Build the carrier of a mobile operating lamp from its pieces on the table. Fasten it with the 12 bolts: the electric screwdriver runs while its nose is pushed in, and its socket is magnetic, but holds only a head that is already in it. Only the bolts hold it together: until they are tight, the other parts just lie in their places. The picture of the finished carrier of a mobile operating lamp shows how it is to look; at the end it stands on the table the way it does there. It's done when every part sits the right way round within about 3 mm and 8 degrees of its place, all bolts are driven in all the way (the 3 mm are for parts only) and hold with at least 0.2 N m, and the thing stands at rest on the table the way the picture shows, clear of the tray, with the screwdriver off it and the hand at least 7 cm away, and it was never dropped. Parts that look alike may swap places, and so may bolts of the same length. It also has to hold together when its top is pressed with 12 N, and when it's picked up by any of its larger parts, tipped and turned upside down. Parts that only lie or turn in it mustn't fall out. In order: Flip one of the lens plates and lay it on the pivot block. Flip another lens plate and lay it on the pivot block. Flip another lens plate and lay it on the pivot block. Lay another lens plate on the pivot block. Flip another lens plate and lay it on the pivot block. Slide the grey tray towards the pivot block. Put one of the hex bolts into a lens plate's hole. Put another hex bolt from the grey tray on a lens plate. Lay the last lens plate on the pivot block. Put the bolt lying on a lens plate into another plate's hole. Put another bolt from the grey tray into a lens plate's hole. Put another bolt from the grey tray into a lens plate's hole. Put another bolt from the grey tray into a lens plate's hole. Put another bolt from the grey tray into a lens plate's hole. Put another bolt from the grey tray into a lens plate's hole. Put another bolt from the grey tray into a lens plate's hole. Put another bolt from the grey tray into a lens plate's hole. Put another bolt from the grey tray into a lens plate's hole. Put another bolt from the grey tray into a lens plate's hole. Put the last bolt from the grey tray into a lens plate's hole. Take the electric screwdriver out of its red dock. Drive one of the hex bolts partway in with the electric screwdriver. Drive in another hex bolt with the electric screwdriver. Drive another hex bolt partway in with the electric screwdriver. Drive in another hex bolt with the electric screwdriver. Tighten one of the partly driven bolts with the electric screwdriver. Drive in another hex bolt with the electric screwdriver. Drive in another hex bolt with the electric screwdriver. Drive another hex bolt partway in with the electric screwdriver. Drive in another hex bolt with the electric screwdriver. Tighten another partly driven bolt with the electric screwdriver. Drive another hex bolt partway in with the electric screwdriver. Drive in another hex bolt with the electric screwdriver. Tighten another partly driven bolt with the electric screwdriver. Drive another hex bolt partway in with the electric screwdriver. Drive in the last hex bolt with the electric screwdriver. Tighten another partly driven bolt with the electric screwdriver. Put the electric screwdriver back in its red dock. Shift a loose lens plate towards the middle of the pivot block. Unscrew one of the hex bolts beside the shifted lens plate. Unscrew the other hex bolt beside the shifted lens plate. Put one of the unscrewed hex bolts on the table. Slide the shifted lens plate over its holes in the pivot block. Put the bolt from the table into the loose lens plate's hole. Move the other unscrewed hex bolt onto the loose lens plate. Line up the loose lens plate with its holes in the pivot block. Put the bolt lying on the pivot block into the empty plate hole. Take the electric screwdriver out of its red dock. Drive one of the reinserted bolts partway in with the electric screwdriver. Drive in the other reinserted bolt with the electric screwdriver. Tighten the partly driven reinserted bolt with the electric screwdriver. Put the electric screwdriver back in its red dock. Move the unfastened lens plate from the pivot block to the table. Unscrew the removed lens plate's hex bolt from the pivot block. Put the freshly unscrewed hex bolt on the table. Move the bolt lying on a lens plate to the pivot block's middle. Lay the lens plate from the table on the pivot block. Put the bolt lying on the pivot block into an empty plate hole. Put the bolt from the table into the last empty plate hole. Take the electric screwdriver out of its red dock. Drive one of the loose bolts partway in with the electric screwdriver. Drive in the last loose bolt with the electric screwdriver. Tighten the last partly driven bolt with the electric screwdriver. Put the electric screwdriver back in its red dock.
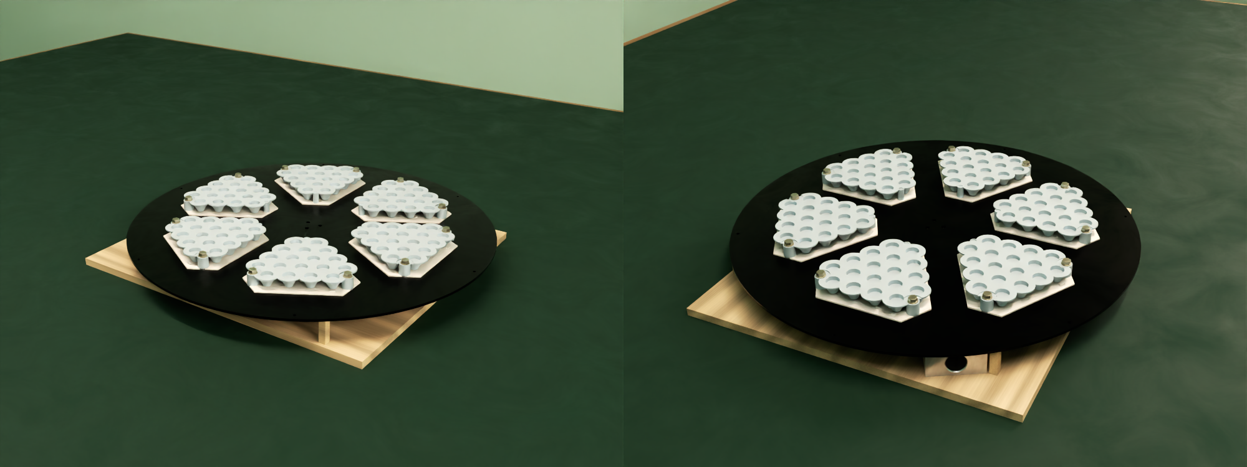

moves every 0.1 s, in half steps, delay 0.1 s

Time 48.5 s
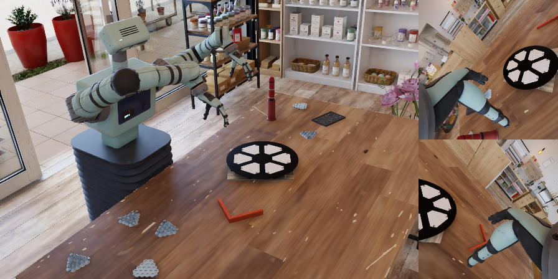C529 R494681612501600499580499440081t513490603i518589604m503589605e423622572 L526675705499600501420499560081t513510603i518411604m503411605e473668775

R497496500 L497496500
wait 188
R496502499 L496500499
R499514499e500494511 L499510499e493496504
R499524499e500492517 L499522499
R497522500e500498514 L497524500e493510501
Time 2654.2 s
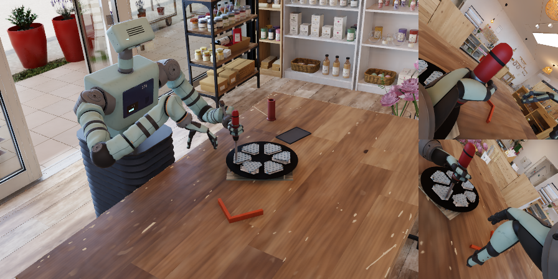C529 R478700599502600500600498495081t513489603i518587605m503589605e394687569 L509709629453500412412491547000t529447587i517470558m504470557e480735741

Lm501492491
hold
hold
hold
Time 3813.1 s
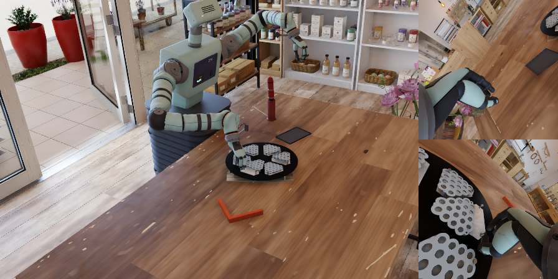C529 R518744626500600502521502402007t514525591i515553592m505536562e437691640 L605680766500600502433499574010t513473605i518449605m503450605e567647855

R499498501500532500500
R499496501500530500500
R499496501500524500500
R497498500499518501500
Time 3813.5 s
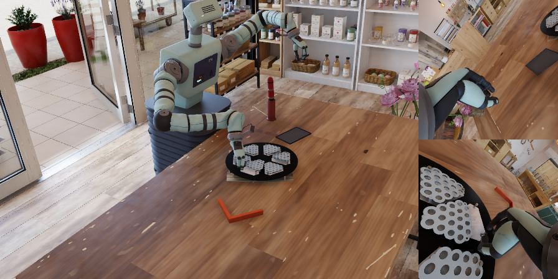C529 R518744626501600502498502400007t514525591i515554592m505536562e442692640 L605680766500600502433499574010t513473605i518449605m503450605e567647855

hold
R499496501500502500500
hold
hold
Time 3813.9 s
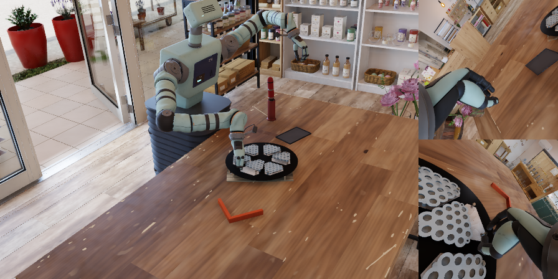C529 R518744626501600502492502400007t514525591i515554592m505536562e443692640 L605680766500600502433499574010t513473605i518449605m503450605e567647855

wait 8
Rt500505500i500495500
hold
R499498499i500495500
Rt500503500i501494500
R499498501i501494500
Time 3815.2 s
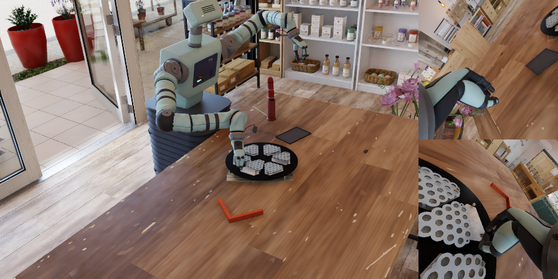C529 R518744625501600502492502400001t514530591i515549592m506536562e443692640 L605680766500600502433499574010t513473605i518449605m503450605e567647855

Rt500502499i501494499
Rt500503499i500498499
Rt500500499i500498498
Rt501502498i501495497m500500498
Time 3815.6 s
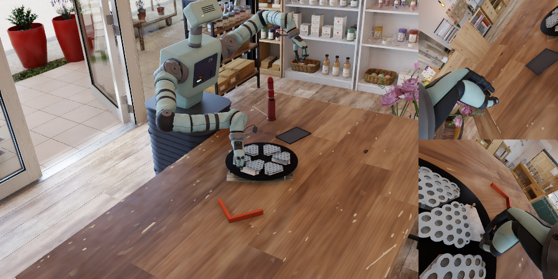C529 R518744625501600502492502400000t514531591i516546593m506536562e443692640 L605680766500600502433499574010t513473605i518449605m503450605e567647855

Rm500500497
hold
Rt500503499m500500497
Rm500500497
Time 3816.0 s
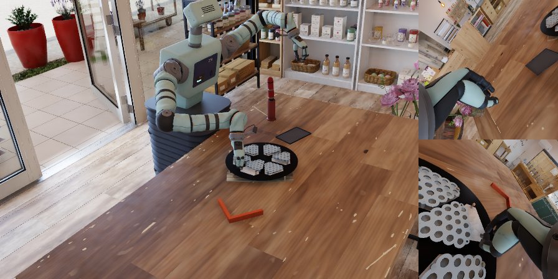C529 R518744625501600502492502400000t515531590i516545592m506536560e443692640 L605680766500600502433499574010t513473605i518449605m503450605e567647855

hold
Rm500500497
hold
Rm500501498
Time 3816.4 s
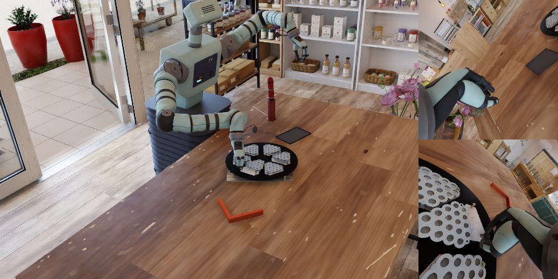C529 R518744625501600502492502400000t514531590i516545592m506537556e443692640 L605680766500600502433499574010t513473605i518449605m503450605e567647855

hold
R499498501
hold
R499498501500496500500
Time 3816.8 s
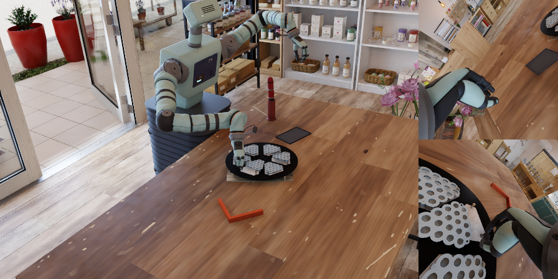C529 R518744625501600502492502400000t514531590i516545592m506537555e443692640 L605680766500600502433499574010t513473605i518449605m503450605e567647855

R499498501500486500500
R500498503500474500500
R500498503500462500500
R497498503500454500500
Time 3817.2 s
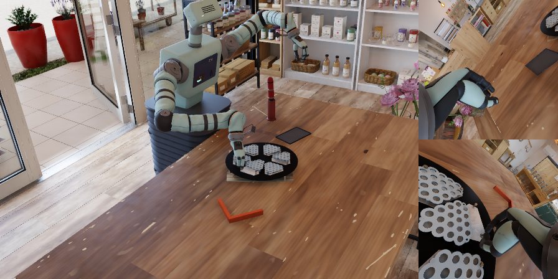C529 R518744625500600502507502400000t514531590i516545592m506537555e439692640 L605680766500600502433499574010t513473605i518449605m503450605e567647855

R499496501500450500500
R499496501500450500500
R499496501501450499500
R499498501501450499500
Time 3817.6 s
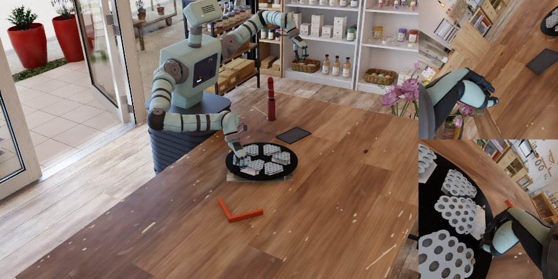C529 R517744626499600501543502410000t514531590i516545592m506537555e432689640 L605680766500600502433499574010t513473605i518449605m503450605e567647855

R499498501499450499500
R497498500499450499500
R497498500501450499500
R497498500501450499500
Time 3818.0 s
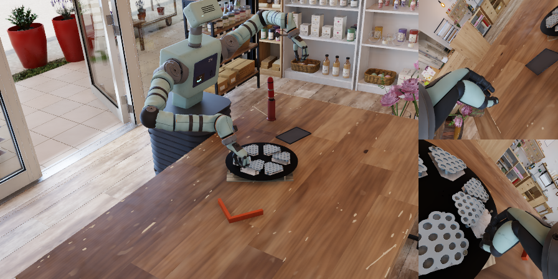C529 R517744626499600501574501433000t514531590i516545592m506537555e426685640 L605680766500600502433499574010t513473605i518449605m503450605e567647855

R497498500500452500500
R497498503500452500500
R497498503500450500500
R499498501501450499500
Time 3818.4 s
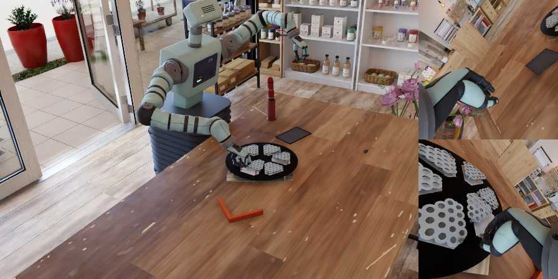C529 R517744626499600500594501465000t514531590i516545592m506537555e425683640 L606680766500600502433499574010t513473605i518449605m503450605e567647855

R499498501501450499500
R499496501500450500500
R499496501500450500500
R499498501500450500500
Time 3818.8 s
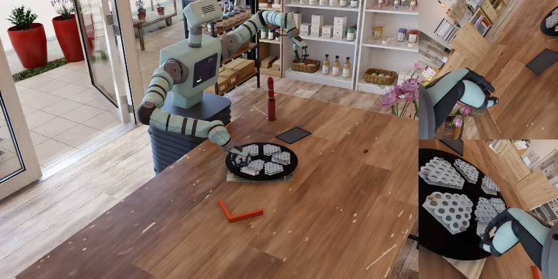C529 R516744626499600500600501503000t514531590i516545592m506537555e426684640 L605680766500600502433499574010t513473605i518449605m503450605e567647855

R499498501500450500500t501503498
R497496503500450500500
R499498501500450500500
R499500501500454500500
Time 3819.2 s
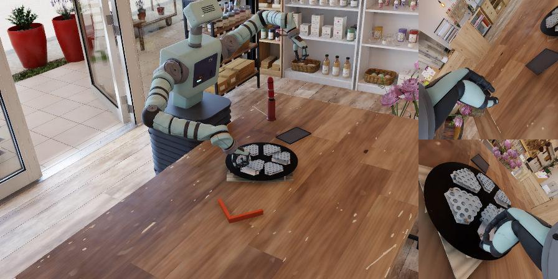C529 R516744625499600500591501541000t515531590i516545592m506537555e432688640 L605680766500600502433499574010t513473605i518449605m503450605e567647855

R499500501499464501500
R499498501499478501500
R499498501500490500500
R497498500
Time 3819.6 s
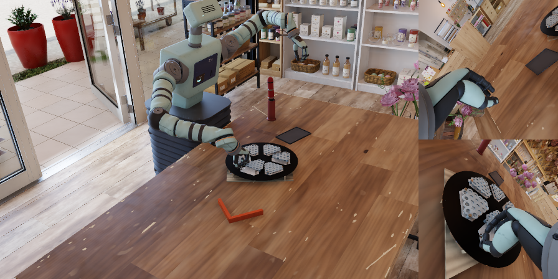C529 R516744625499600499579502561000t515531590i516544592m506537555e436690640 L606680766500600502433499574010t513473605i518449605m503450605e567647855

Ri500497499
hold
hold
hold
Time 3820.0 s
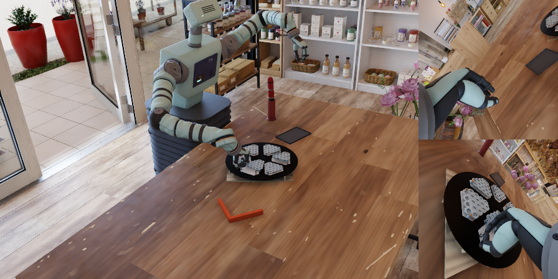C529 R516744625499600499579501561000t515531590i516545592m506537555e436689640 L605680766500600502433499574010t513473605i518449605m503450605e567647855

hold
hold
R496498499
hold
Ri501496498
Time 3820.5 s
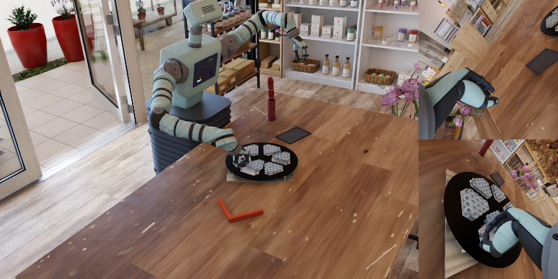C529 R516744625499600499579501561000t515531590i516545592m506537555e436689640 L606680766500600502433499574010t513473605i518449605m503450605e567647855

hold
hold
Rt500503499
hold
hold
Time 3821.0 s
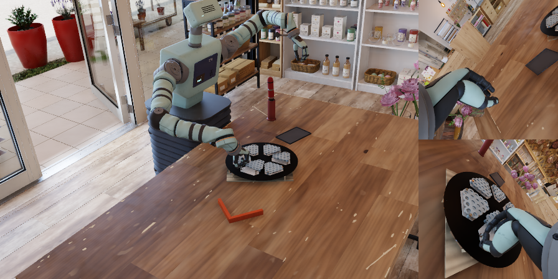C529 R516744625499600499579501561000t515531590i516545592m506537555e436689640 L606680766500600502433499574010t513473605i518449605m503450605e567647855

hold
hold
hold
hold
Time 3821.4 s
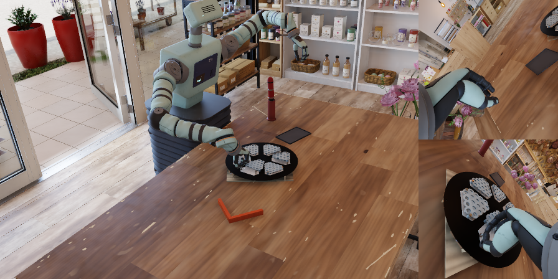C529 R516744625499600499579502561000t515531590i516545592m506537555e436689640 L606680766500600502433499574010t513473605i518449605m503450605e567647855

hold
hold
Rt500502499i500497499
R497500500t500501500i500499500
Rt500499500i500501500
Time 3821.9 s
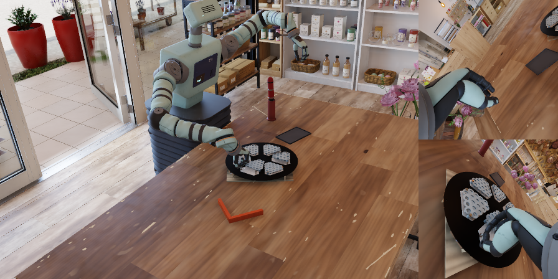C529 R516744625499600499579502561000t514531590i516545592m506537555e436689640 L605680766500600502433499574010t513473605i518449605m503450605e567647855

Rt500498500i500503500
Rt500497500i500504500
Rt500496500i500504500
Rt500494500i499507500m500500502
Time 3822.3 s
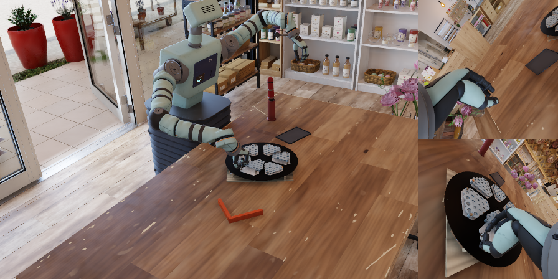C529 R516744625499600499579502561002t514529590i516549592m506537555e436690640 L605680766500600502433499574010t513473605i518449605m503450605e567647855

Rt500496500m500499504
Rm500500505
Rm500500505
Rm500500504
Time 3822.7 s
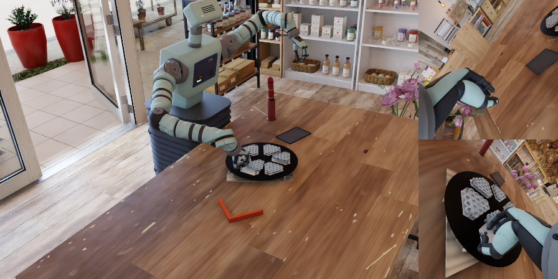C529 R516744625499600499579501561008t514525590i515554592m506537560e436690640 L605680766500600502433499574010t513473605i518449605m503450605e567647855

hold
hold
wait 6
R499498501500510500500
R499498501500528500500
